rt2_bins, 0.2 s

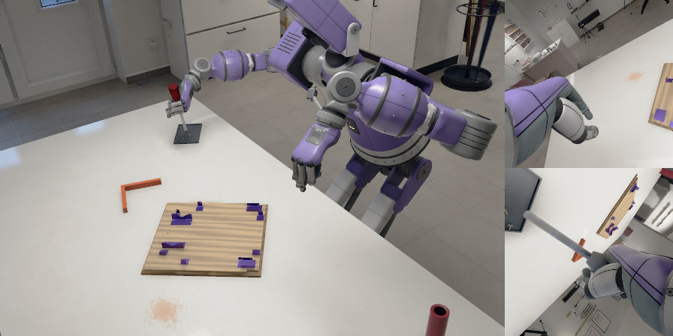R 465 -520 159, 95 -23 -20, 15 93 -34, 0, tips 35 64 102, 20 38 67, 6 37 66, -10 35 60. L 471 331 319, 0 0 -100, -97 -25 0, 5, tips 15 -32 124, 15 -62 125, 7 -44 74, -10 -41 66. Base. Camera 1052 1084 983, -43 -72 -55, -84 54 -6

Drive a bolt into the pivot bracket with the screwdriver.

0 116 104 117 125 131 117 255 128 128 128 128 128 128 128 128 128 128 128 128 128 128 128 128 128 128 241 128 128 128 128 128 128 128 128 128 128 128 128 128 128 128
